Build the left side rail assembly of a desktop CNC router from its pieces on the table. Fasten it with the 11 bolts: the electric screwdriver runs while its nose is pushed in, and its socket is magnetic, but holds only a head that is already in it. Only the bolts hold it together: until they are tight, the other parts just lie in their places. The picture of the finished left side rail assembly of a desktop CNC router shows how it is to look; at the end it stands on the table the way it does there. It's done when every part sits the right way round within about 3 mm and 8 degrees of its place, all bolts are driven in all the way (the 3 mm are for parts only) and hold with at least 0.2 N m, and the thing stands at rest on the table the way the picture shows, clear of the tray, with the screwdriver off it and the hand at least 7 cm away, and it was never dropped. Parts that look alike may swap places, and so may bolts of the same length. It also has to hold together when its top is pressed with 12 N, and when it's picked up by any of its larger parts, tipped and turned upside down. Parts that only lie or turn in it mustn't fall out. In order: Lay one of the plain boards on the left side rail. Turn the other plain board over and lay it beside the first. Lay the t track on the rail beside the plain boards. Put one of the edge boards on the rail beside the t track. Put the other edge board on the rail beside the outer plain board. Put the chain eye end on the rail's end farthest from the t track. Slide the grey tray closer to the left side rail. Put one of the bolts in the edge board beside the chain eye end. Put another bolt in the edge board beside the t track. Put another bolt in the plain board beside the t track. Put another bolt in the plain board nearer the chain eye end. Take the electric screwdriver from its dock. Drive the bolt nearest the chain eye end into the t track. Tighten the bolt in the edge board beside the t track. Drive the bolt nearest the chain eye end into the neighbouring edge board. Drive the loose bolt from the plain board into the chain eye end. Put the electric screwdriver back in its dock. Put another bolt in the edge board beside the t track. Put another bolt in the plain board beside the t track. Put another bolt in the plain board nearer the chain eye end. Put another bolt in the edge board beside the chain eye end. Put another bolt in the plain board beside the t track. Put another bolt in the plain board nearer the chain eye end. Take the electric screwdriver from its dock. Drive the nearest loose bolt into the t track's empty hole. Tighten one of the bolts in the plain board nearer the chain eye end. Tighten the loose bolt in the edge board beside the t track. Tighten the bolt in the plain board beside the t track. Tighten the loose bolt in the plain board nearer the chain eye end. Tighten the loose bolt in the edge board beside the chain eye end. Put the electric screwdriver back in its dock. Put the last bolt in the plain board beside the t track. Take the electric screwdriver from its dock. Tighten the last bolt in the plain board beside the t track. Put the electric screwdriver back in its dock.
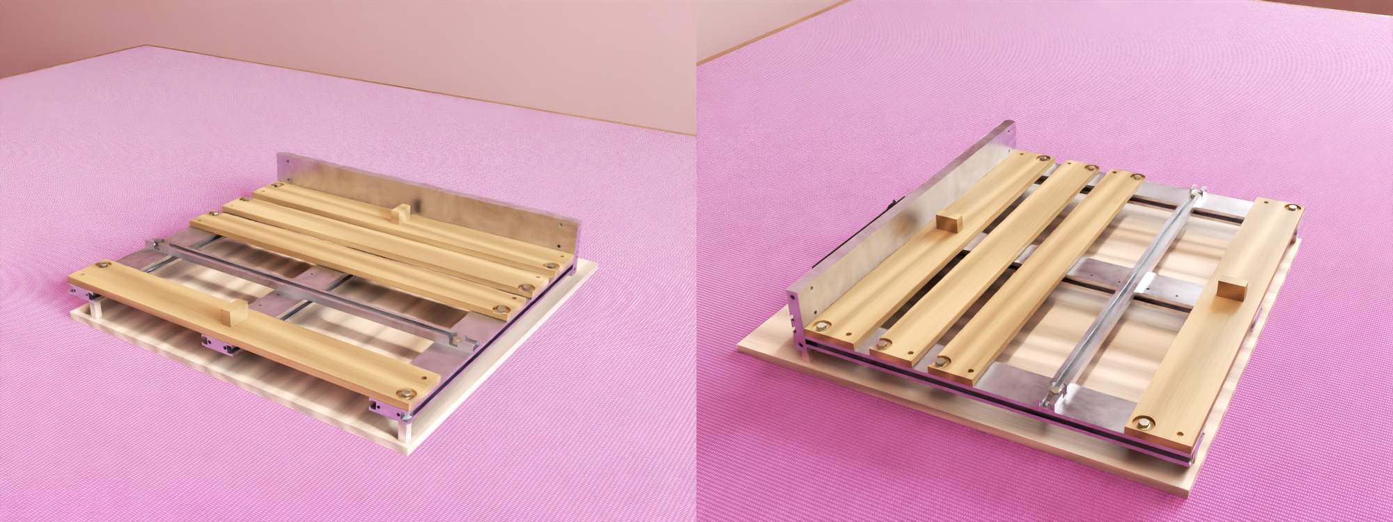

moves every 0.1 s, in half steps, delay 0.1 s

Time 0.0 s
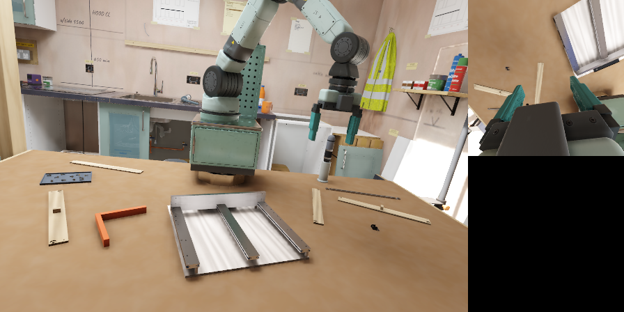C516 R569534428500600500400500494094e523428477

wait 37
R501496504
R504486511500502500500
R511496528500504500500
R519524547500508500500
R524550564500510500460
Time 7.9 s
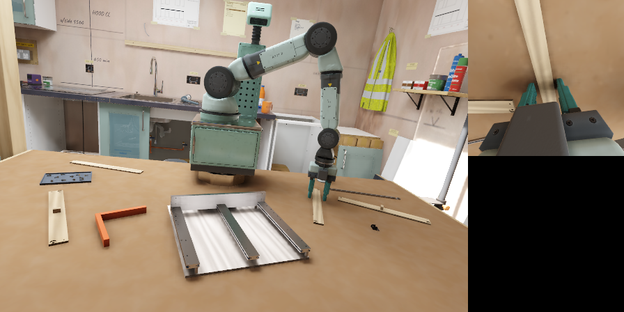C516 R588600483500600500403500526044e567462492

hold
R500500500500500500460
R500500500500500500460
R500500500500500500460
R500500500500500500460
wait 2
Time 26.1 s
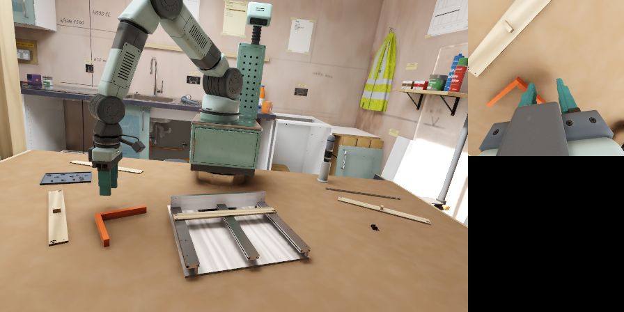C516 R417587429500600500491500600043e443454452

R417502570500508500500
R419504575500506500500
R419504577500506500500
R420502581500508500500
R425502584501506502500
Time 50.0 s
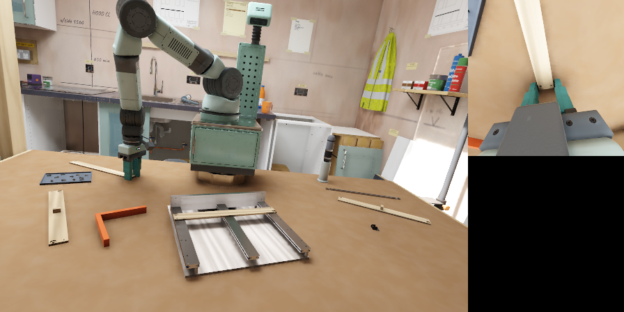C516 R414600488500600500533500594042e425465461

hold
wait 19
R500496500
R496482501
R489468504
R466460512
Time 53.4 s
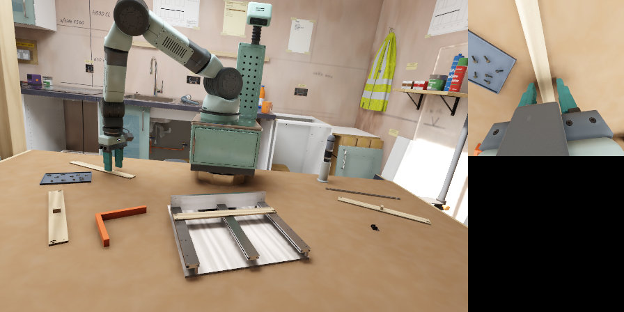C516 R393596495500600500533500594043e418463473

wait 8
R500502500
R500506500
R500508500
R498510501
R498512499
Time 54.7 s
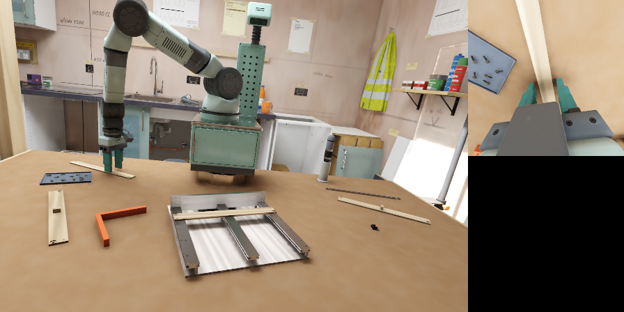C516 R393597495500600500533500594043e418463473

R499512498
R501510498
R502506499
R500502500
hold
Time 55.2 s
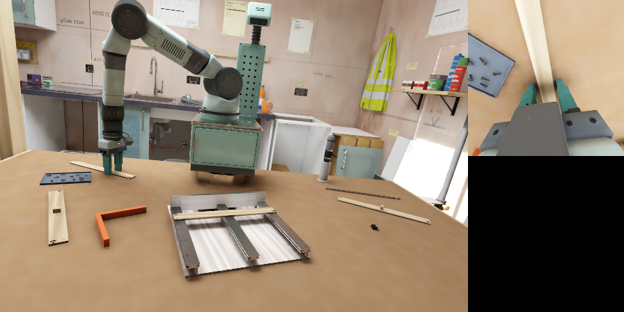C516 R393599495500600500534500594043e416466473

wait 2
R500500500500500500460
R500500500500500500460
R500500500500500500460
R500500500500500500465
hold
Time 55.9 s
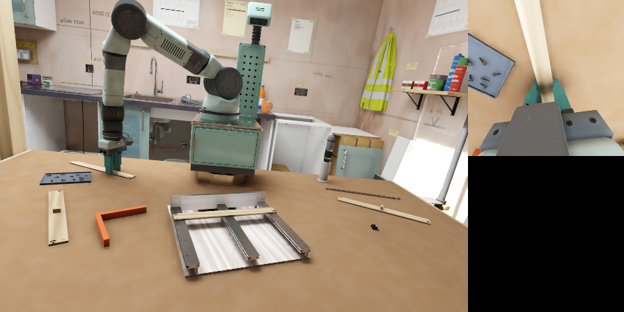C516 R393599495500600500533500594029e416466473

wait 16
R501494496
R502480487500498500500
R505472469500496500500
R508474439500494500500
R511478413500492500500
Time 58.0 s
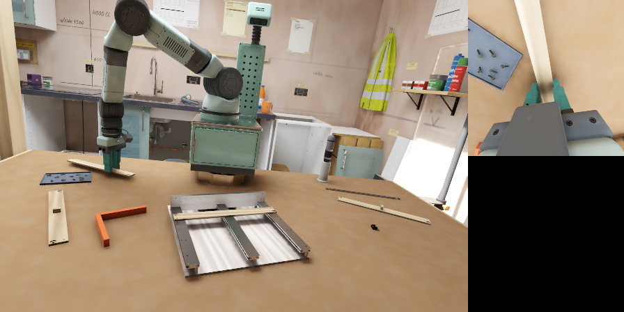C516 R394595490500600500532500595029e420463471

R514486402500490500500
R516490395500488500500
R517492392500488500500
R522494393498488501500
R530494393498488501500e567510440
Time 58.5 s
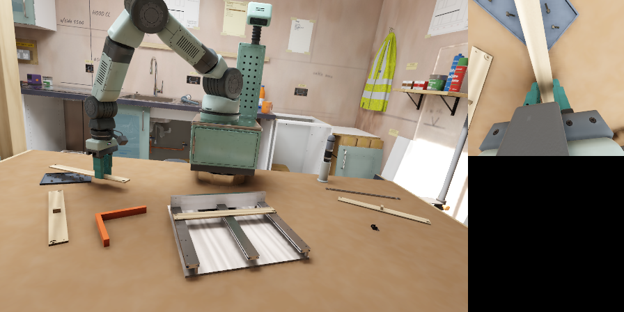C516 R398592463500600500522500598029e435462453

R539492390500488500500
R545492396500488500500
R552492404500488500500
R564492409500488500500
R572492415500486500500
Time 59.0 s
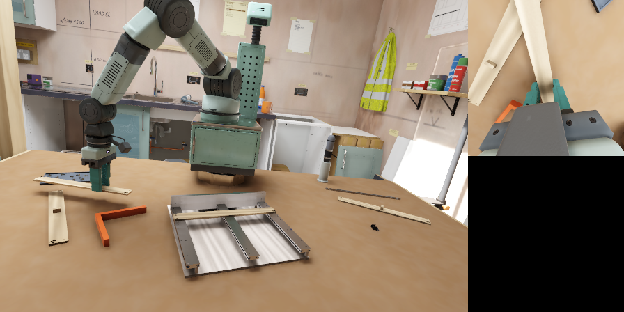C516 R410590435500600500511500599029e454464439

R576492422498486501500
R583492429498488501500
R591492434500490500500
R597492441500488500500
R596492452499488498500
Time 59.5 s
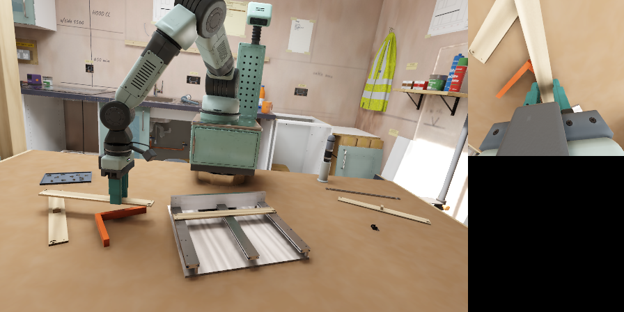C516 R433588415500600500499500600029e474462434

R598494459499488498500e579494497
R605494466500488500500
R607496475500488500500
R610496483500488500500
R610494489500488500500
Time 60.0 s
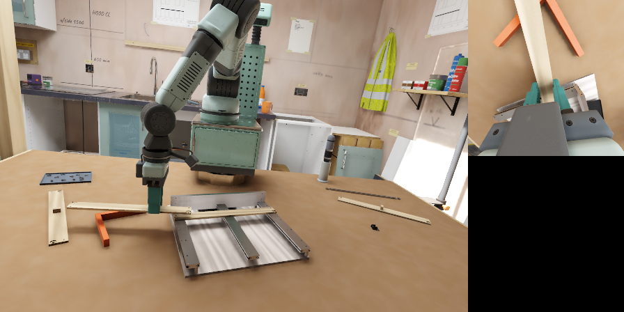C516 R461586406500600500488500599029e495460434

R606492499500488500500
R607492507500488500500
R609494515500488500500
R606496524502488499500
R604498527502488499500
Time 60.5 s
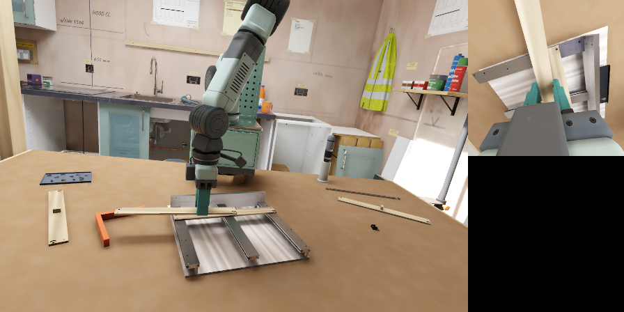C516 R490584408500600500477500597029e514456440

R605500528500488500500e566492536
R598502526500490500500
R584504522500492500500
R575508519499492498500
R554514513499494498500
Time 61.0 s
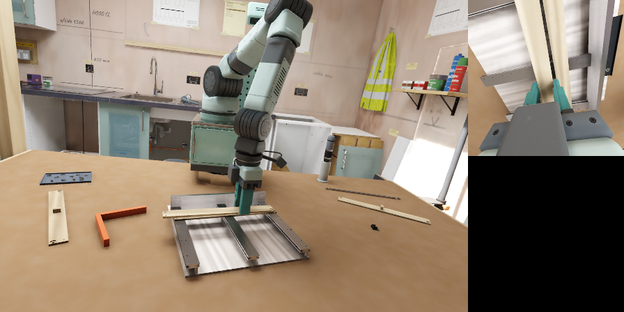C516 R516585415500600500468500595029e531454449

R531522507
R511520501
hold
R500502500
hold
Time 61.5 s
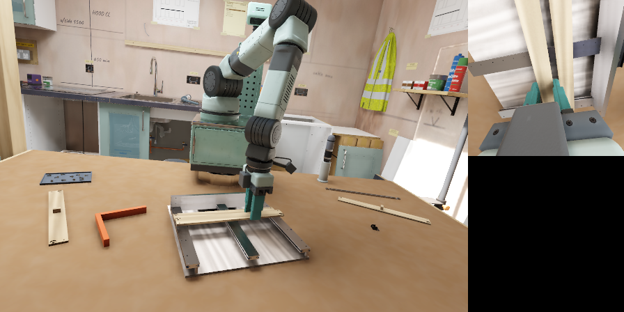C516 R522589416501600500466500594029e534457450

hold
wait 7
R500500500501500502500
hold
hold
hold
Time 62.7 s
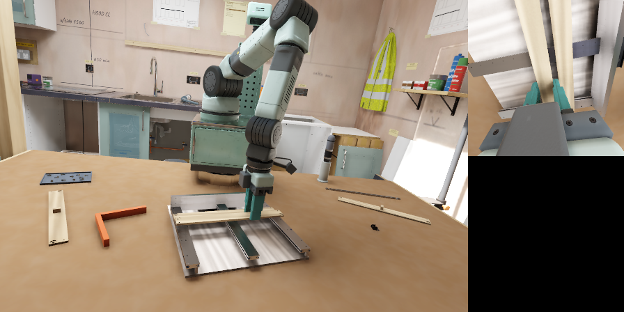C516 R521589416500600500466500594029e535457450

R501506502
R501510504
R501508502
hold
hold
hold
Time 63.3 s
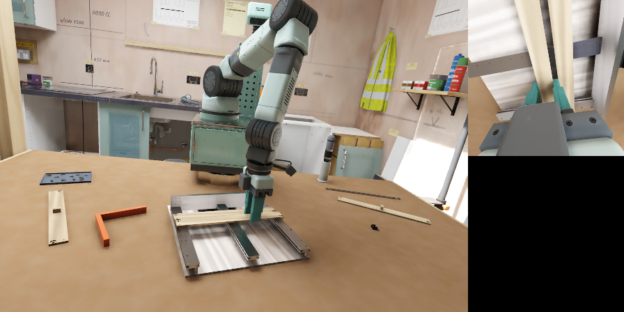C516 R522590416500600500466500594029e535458449

hold
R500500500
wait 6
R500502500
hold
R500502500
R500502500
R500504500
hold
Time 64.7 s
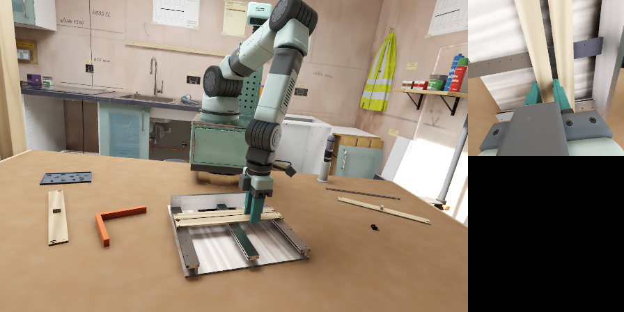C516 R522591416500600500466500594029e534458449

R500502500
R500502500
hold
R500502500
R500502500
R500504500
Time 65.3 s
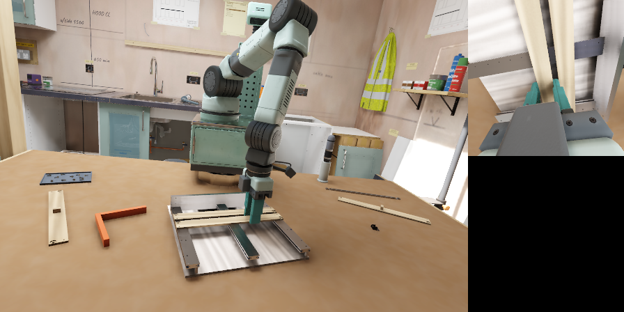C516 R522592416500600500466500594029e534459448

hold
hold
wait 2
R500500500499500502500
hold
hold
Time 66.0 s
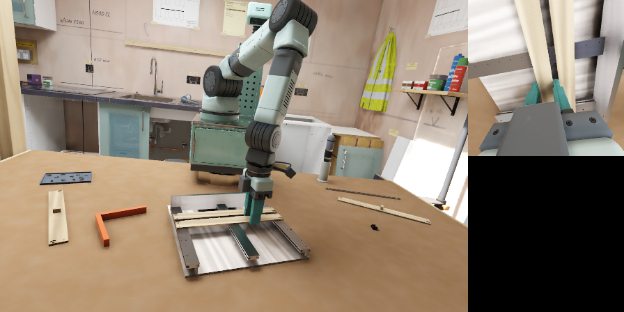C516 R522592416500600500466500594029e534459448

hold
hold
Re469492487
hold
R500502500500500500500
hold
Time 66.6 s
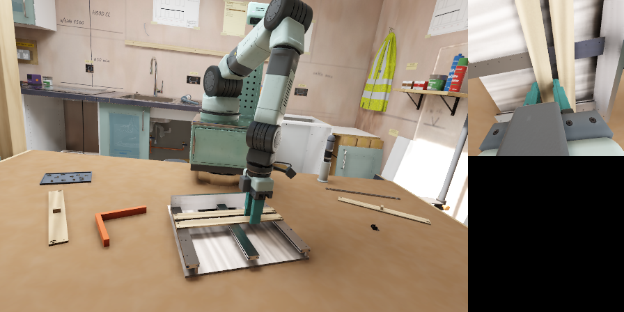C516 R522592416499600500466500594029e530458447

hold
hold
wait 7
R500504500500500500515
R498504501500500500503
hold
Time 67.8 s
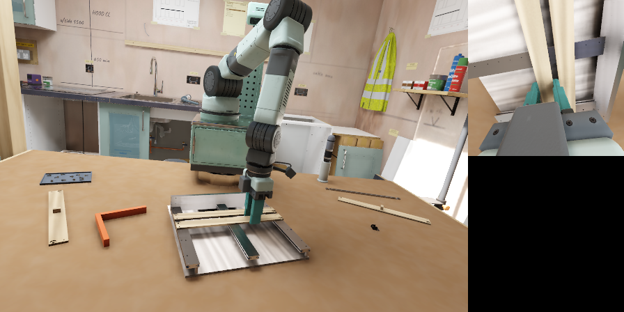C516 R522592416500600500466500594029e530458446

hold
R500500500
hold
hold
hold
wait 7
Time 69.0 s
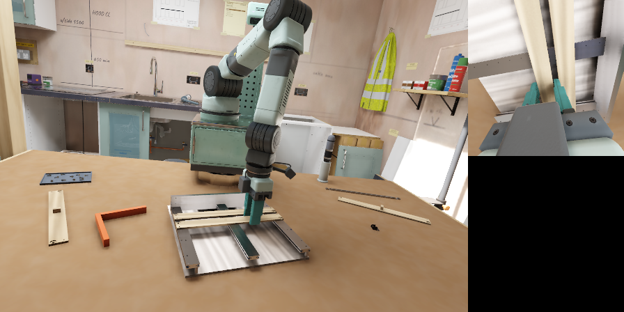C516 R521592416500600500466500594032e530458446

R500498500
hold
R500496500
hold
R500496500
hold
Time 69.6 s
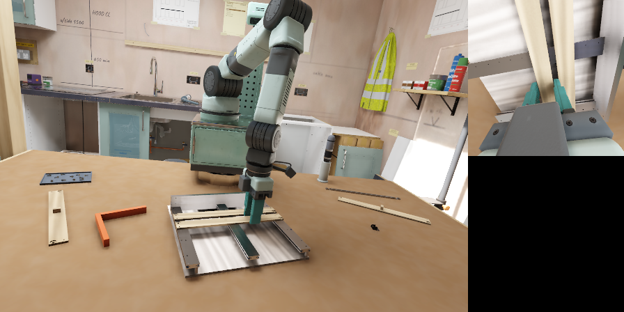C516 R521592416500600500466500594032e530457447

R500498500
R500498500
hold
hold
hold
Re488496495
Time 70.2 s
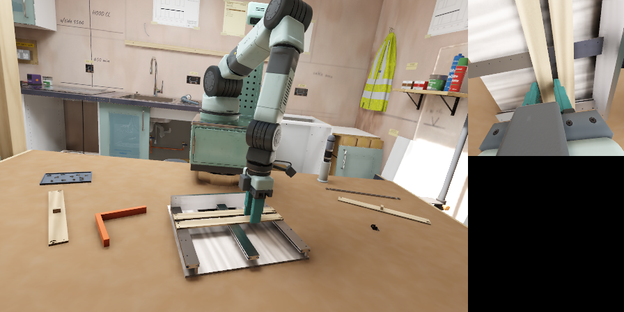C516 R522591416500600500466500594032e530457447

hold
hold
hold
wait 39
R503492503500498500500
R509478508500494500500
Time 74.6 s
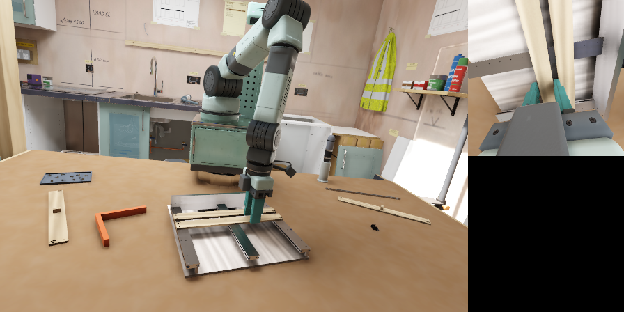C516 R522591416500600500466500594032e529457446

R522470516500486500500
R542474533500472500500
R557482549500458500492
R568492559500452500500
R574496563500448500500
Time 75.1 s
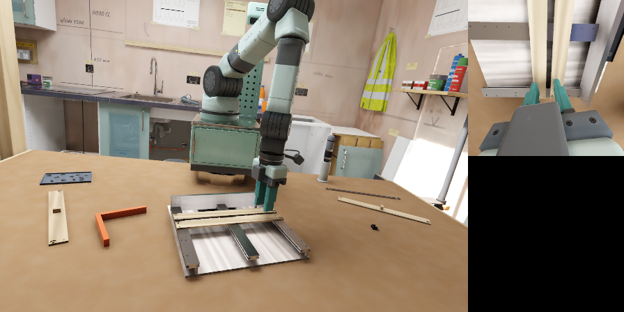C516 R531585425500600500444500583027e532451454

R574500565500446500500
R574500565500446500500
R576502563500448500500
R576504564502446499500
R574506563502446499500
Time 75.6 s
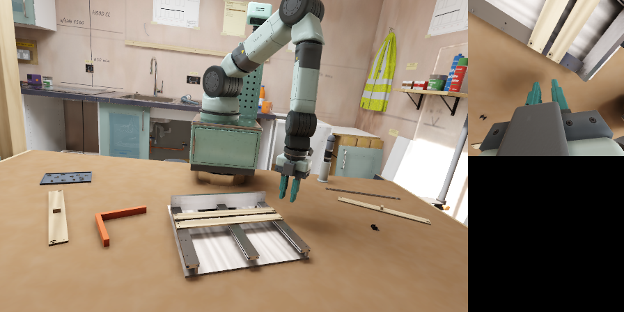C516 R552585442500600499411500545024e543448465

R574504563500448500500
R577502566500448500500
R577502566500446500500
R577502566500446500500
R576502564500446500500
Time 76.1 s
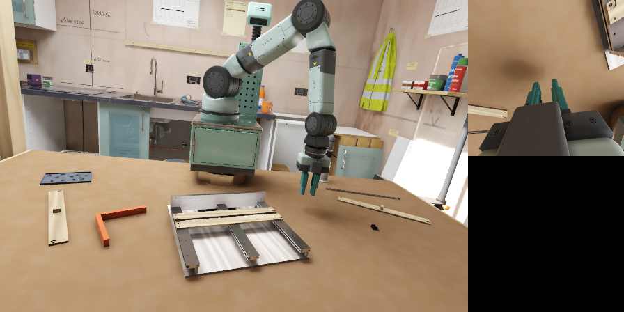C516 R572586460500600499400500496024e554450479

R573502561500448500500
R576502564500448500500
R577502566500446500500
R573502568502446499500
R573502568502446499500
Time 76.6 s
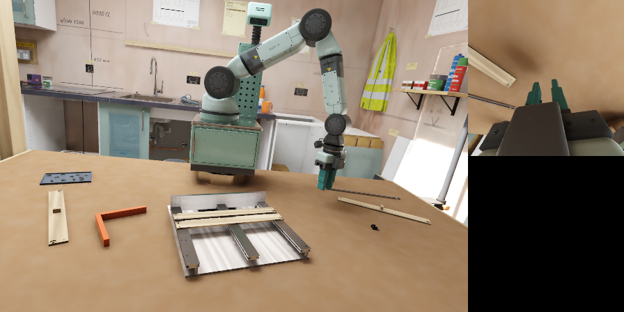C516 R592586478500600499414499449024e562453495

R572504564500448500500
R573506568500448500500
R573506568500448500500
R572508566500448500500
R571508560499450498500
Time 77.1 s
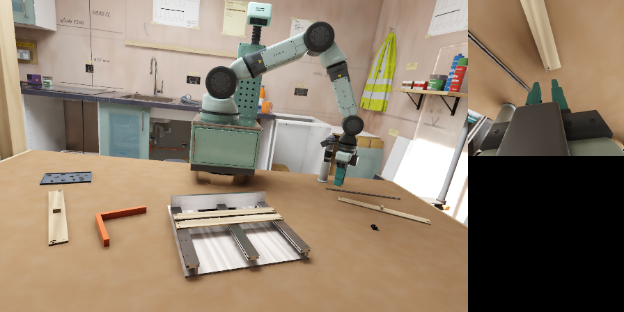C516 R612588496499600499449499414024e569460506

R566512557501452498500
R556516548502458499500
R548522540500464500500
R534524527500476500500
R517526514500488500500
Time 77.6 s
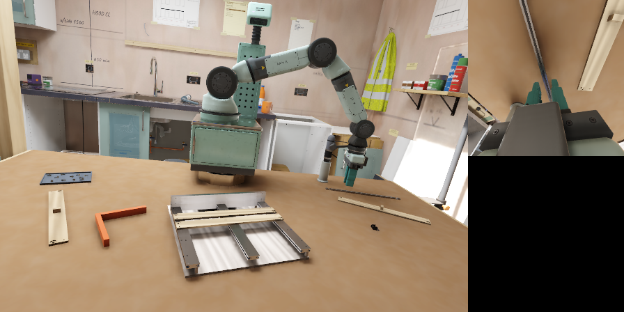C516 R627592509500600500486499401024e574470511

R505522503
hold
hold
hold
hold
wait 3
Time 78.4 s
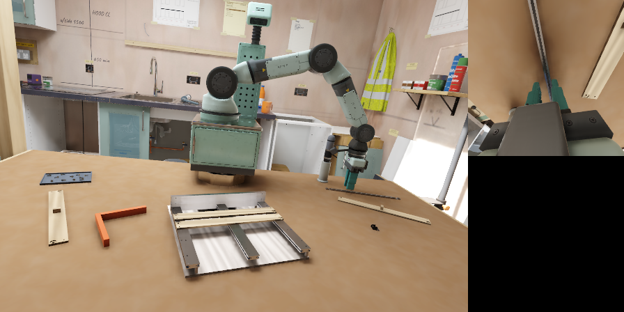C516 R629595510500600500489500401024e576475512

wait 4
R501502498
R500506494
R499508490502500499500
R500506494
hold
hold
